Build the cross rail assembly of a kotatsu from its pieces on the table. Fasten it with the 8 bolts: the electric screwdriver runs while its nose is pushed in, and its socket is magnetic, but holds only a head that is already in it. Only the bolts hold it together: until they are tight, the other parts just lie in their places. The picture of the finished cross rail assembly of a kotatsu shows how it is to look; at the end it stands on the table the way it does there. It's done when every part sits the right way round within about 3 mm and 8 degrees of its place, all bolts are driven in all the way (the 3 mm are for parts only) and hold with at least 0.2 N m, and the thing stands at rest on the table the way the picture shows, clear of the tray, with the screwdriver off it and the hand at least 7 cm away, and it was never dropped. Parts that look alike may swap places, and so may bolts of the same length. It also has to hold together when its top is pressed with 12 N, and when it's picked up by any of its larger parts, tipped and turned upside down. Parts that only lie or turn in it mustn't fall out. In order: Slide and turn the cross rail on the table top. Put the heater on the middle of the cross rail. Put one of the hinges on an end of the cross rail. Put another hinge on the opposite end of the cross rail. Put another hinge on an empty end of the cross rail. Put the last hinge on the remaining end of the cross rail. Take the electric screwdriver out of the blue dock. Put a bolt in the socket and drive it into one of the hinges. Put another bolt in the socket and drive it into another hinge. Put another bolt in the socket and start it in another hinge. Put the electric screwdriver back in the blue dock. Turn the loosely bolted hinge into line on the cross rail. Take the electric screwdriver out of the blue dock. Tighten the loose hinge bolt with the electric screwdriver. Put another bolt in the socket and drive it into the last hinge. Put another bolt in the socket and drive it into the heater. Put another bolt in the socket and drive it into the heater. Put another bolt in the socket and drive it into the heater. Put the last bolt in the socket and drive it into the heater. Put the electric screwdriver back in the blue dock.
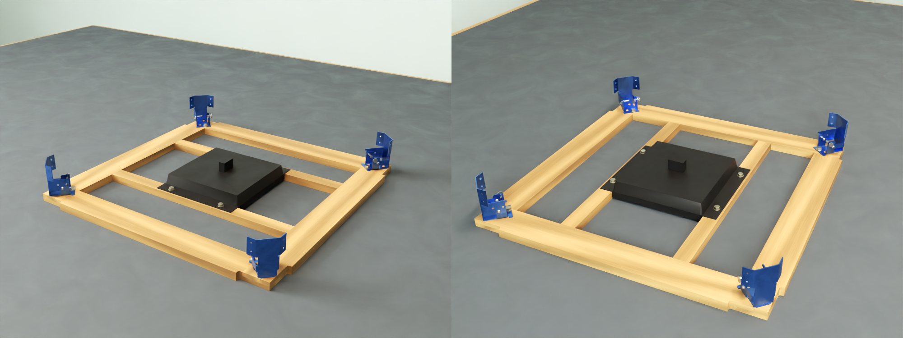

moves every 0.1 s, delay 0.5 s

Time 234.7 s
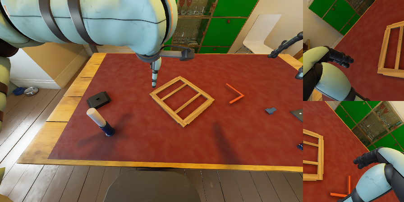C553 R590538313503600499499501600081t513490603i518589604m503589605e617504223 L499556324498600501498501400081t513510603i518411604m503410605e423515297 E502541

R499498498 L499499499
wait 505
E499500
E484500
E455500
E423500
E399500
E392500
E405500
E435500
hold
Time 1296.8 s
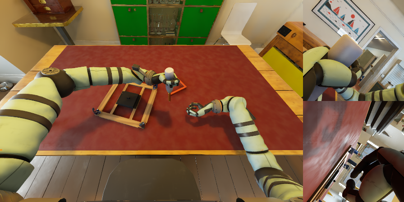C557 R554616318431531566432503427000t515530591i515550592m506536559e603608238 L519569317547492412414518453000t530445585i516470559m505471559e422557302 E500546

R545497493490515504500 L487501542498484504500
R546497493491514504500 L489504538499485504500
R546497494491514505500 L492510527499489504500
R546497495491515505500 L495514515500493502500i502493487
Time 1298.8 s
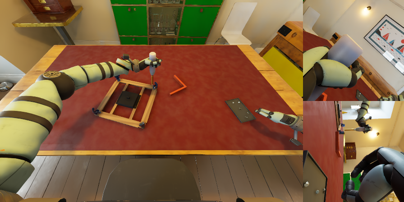C557 R634614309483563576409461512002t515529591i515550592m506536562e618593220 L508579356582497443443504418000t530445585i517470559m505471559e422560302 E500546

hold
hold
hold
hold
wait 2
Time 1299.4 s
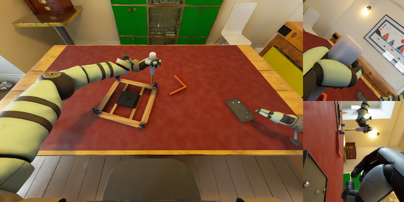C557 R634614309483563576409461512002t515529591i515550592m506536562e618593220 L508579356582497443443504418000t530445585i517470559m505471559e422560302 E500546

hold
Lt498495497
hold
hold
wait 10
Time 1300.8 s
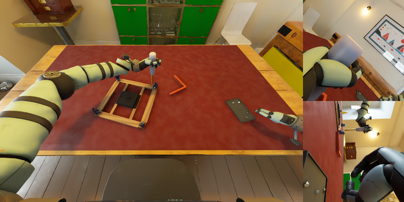C557 R634614309483563576409461512002t515529591i515550592m506536562e618593220 L508579356582497443443504418000t530445585i517470559m505471559e422560302 E500546

hold
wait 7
Li501492487
hold
hold
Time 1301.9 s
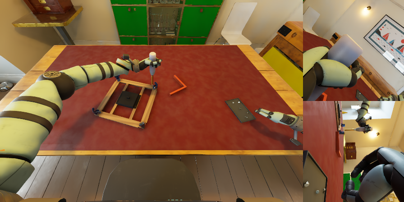C557 R634614309483563576409461512002t515529591i515550592m506536562e618593220 L508579356582497443443504418000t530445585i517470559m505471559e422560302 E500546

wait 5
Li502492487
R499498499499502500500 L499499498
R499499498497505501500 L500502498
R499499498495508502500 L501507498
R498499499493511504500 L501513498
R498500499492513504500 L501515498
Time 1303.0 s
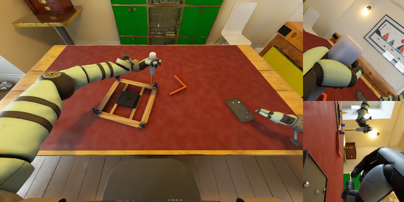C557 R634614309483563576409461512002t515529591i515550592m506536562e618593220 L508579356582497443443504418000t530445585i516470559m505471559e422560302 E500546

R498500500491514504500 L502511499
R498500500491515505500 L503505499
R499500499491515505500 L503502499
R499500499491514504500 L501501499
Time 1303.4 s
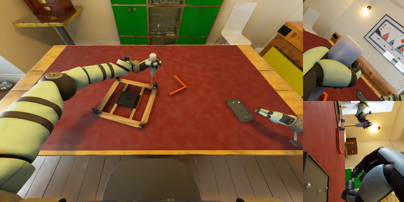C557 R633614309489567573412460524002t515529591i515550592m506536562e617594217 L508582356582497442443504418000t530445585i516470559m505471559e424563301 E500546

R498501499491514504500 L500500499
R498501500491514505500 L499500499
R499500500491514505500
R499501500491514504500
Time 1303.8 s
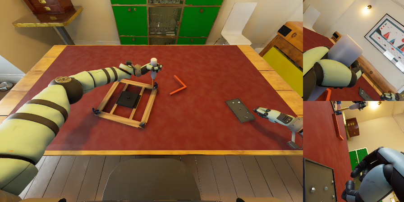C557 R633615309499577564422459548002t515529591i515550592m506536562e617593211 L510587356582496442443504418000t530445585i516470559m505471559e427565301 E500546

R499501500491514504500
R499500500491514504500 L499498498
R499500500491514504500
R499500500491514505500
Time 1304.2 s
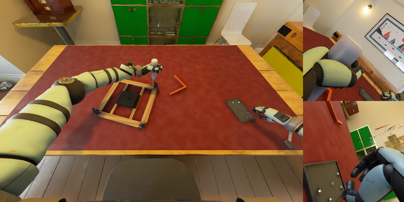C557 R632617309506586551438463569002t515529591i515550592m506536562e619588207 L510588356582497442443504418000t530445585i516470559m505471559e428566301 E500546

R499500500490514505500
R499500499490515504500
R499500500491515504500
R500500500491514505500
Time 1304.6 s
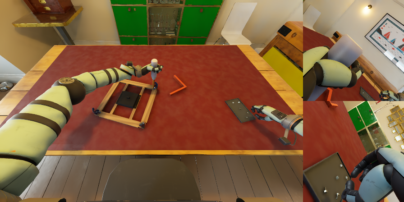C557 R632618309510593536458471586002t515529591i515550592m506536562e624579206 L510588356582497443443504418000t530445585i516470559m505471559e428566301 E500546

R500500500491514505500
R500501500491515504500
R499504500491514504500
R499507499493511504500
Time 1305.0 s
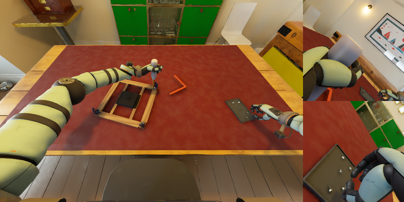C557 R632619309510598520480483596002t515529591i515550592m506536562e628569209 L510588356582497443443504418000t530445585i516470559m505471559e428566301 E500546

R499510499496506502500
R499509499
R499504499
hold
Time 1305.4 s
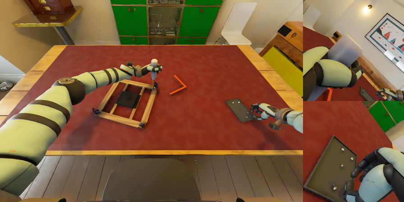C557 R632620310506600504502496600002t515529591i515550592m506536562e630566215 L510588356582497443443504418000t530445585i516470559m505471559e428566301 E500546

R499498499500500500500
hold
Lt499495497
hold
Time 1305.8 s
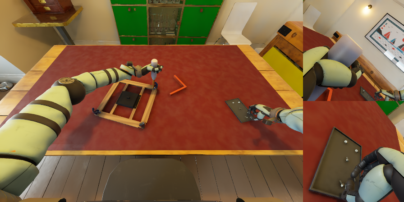C557 R631625310503600498510502599002t515529591i515550592m506536562e630567216 L510588356582497443443504418000t530445585i516470559m505471559e427566301 E500546

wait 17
L499498498
L499500498
L498502499
L498502499t498495497
L499503499
hold
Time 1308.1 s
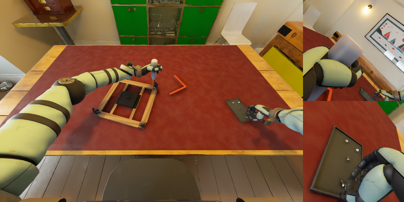C557 R631625310503600498510502599002t515529591i515550592m506536562e630568217 L510588356582497443443504418000t530445585i517470559m505471559e428566301 E500546

L498501499
L498501499
L499502499
hold
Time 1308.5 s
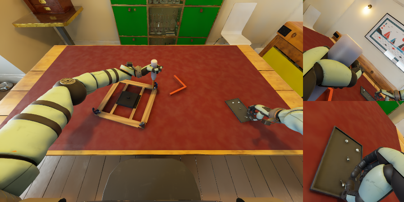C557 R631625310503600498510502599002t515529591i515550592m506536562e630568217 L510589356582497442443505418000t530445585i517470559m505471559e429567302 E500546

L499501499
L498501500
hold
L498502498
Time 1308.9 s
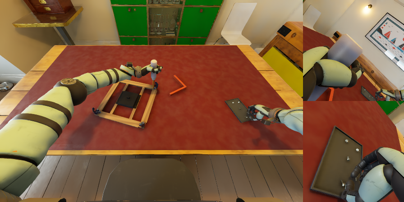C557 R631625310503600498510502599002t515529591i515550592m506536562e630568217 L510590357582497443443504418000t530445585i517470559m505471559e429567302 E500546

hold
hold
hold
hold
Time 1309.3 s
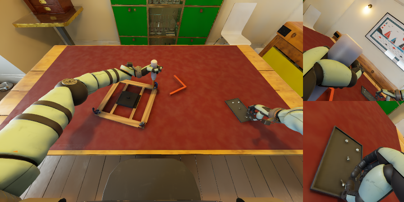C557 R631625310503600498510502599002t515529591i515550592m506536562e630568217 L510590357582498442443504418000t530445585i517470559m505471559e429567302 E500546

hold
hold
hold
hold
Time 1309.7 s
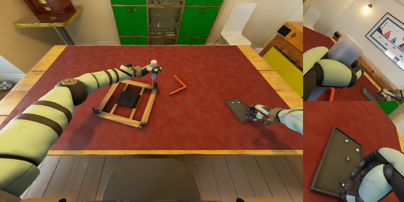C557 R631625310503600498510502599002t515529591i515550592m506536562e630568217 L510590357582498443443505418000t530445585i517470559m505471559e429567302 E500546

Le503510496
hold
hold
L499502499
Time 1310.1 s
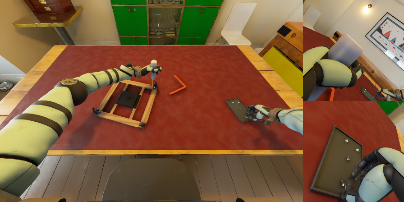C557 R631625310503600498510502599002t515529591i515550592m506536562e630568217 L510590357582498442443505418000t530445585i517470559m505471559e429567302 E500546

L499502499
hold
hold
hold
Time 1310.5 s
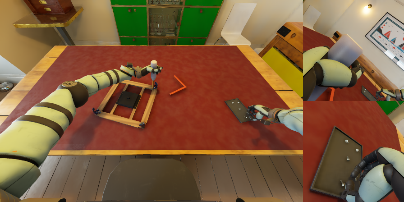C557 R631625310503600498510502599002t515529591i515550592m506536562e630568218 L510591357582498442443505418000t530445585i517470559m505471559e429570301 E500546

L499502498
hold
hold
hold
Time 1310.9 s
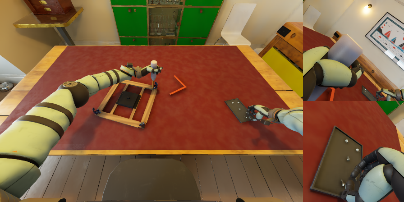C557 R631625310503600498510502599002t515529591i515550592m506536562e630568218 L510591357582498442443505418000t530445585i517470559m505471559e429570301 E500546

hold
hold
L498503499
Li501493486
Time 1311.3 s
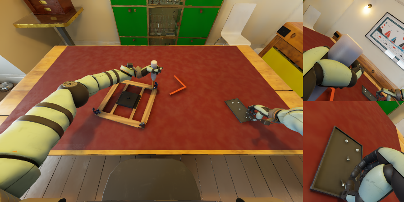C557 R631625310503600498510502599002t515529591i515550592m506536562e630568218 L510591357582499442443505418000t530445585i517470559m505471559e429570301 E500546

hold
Lm499490488
Le502508498
hold
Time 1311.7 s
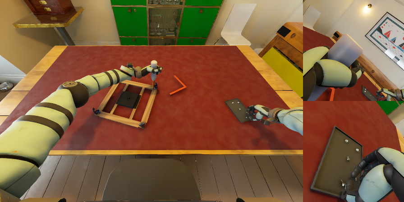C557 R631625311503600498510502599002t515529591i515550592m506536562e630568218 L510591357582498442443505418000t530445585i517470559m505471559e429570301 E500546

hold
Lt499496498
hold
hold
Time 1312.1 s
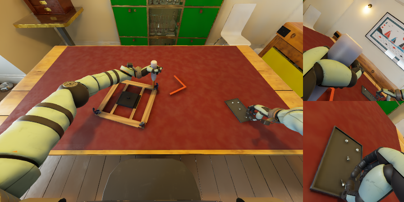C557 R631625311503600498510502599002t515529591i515550592m506536562e630568218 L510591357582498442443504418000t530445585i517470559m505471559e429570301 E500546

hold
hold
Lm500490487
hold
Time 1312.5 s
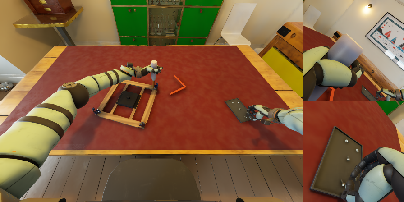C557 R631625311503600498510502599002t515529591i515550592m506536562e630568218 L510591357582498442443504418000t530445585i517470559m504471559e429571301 E500546

Lt498495497
hold
hold
hold
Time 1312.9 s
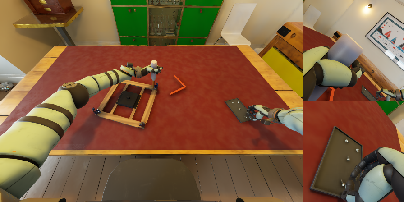C557 R631625311503600498510502599002t515529591i515550592m506536562e630568218 L510591357582498443443504418000t530445586i517470559m504471559e429571301 E500546

hold
hold
hold
hold
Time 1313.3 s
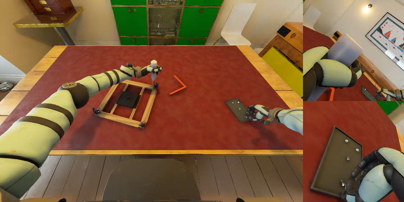C557 R631625311503600498510502599002t515529591i515550592m506536562e630568218 L510591357582498443443504418000t530445586i517470559m505471559e429571301 E500546

hold
hold
hold
hold
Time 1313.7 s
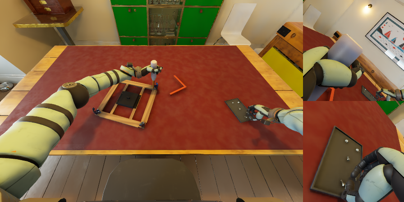C557 R631625310503600498510502599002t515529591i515550592m506536562e630568218 L510591357582498442443505418000t530445586i517470559m505471559e429571301 E500546

hold
hold
hold
hold
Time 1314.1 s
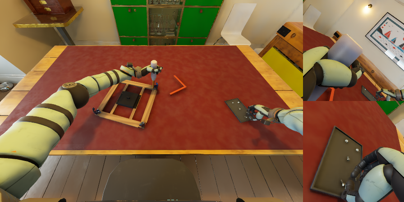C557 R631625310503600498510502599002t515529591i515550592m506536562e630568218 L510591357582498442443504418000t530445586i517470559m505471559e429571301 E500546

hold
hold
hold
hold
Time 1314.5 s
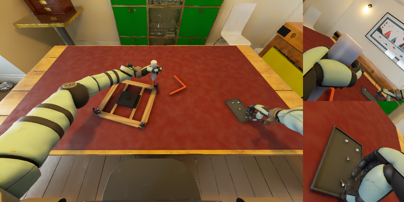C557 R631625311503600498510502599002t515529591i515550592m506536562e630568218 L510591357582498442443504418000t530445586i517470559m505471559e429571301 E500546

hold
hold
hold
hold
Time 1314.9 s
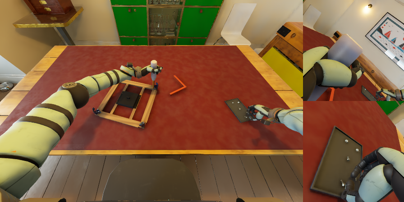C557 R631625310503600498510502599002t515529591i515550592m506536562e630568218 L510591357582498443443504418000t530445586i517470559m505471559e429571301 E500546

hold
L499501499
L499500499
L498499498
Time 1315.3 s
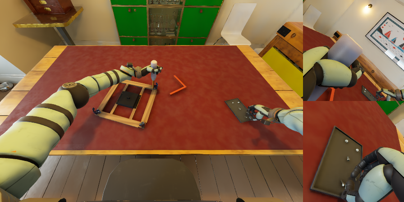C557 R631625310503600498510502599002t515529591i515550592m506536562e630568218 L510591357582498443443504418000t530445586i517470559m505471559e429571301 E500546

L498498498
L499498499t498495496
L499497499
L499496498
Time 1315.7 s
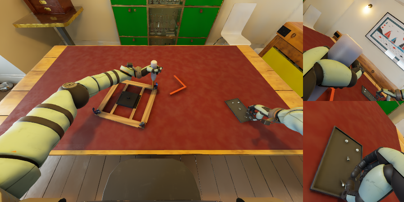C557 R631625310503600498510502599002t515529591i515550592m506536562e630568218 L510591357582498443443504418000t530445586i517470559m505471559e429571301 E500546

L499495498
L499494498
L499493498t499496498
L499494498
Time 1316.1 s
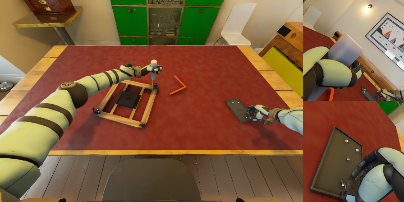C557 R631625310503600498510502599002t515529591i515550592m506536562e630568217 L510590357582497443443504418000t530445585i517470559m504471559e428570300 E500546

L498494499
L498495499
L499496498
L499495498
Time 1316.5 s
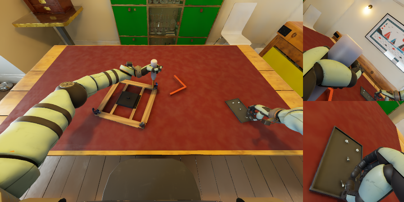C557 R631625310503600498510502599002t515529591i515550592m506536562e630568217 L510589356582496443443504418000t530445585i516470559m504471559e427569300 E500546

L499495498
L499495498
L500494498t498496498
L500494498
